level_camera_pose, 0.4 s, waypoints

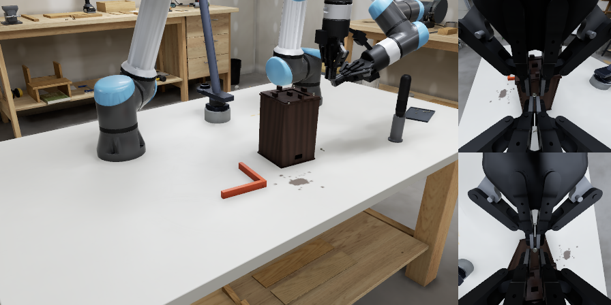R 299 286 1196, 0 100 1, 30 1 -95, 13. L 329 314 1205, -86 42 -27, -30 -1 95, 2. Camera 544, 0 42 91, 100 0 0
R575572549500600501530501405013 L582578551414542473470499595002

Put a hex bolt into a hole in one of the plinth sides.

R575572549500600501530501405007 L582578551414542473470500595000
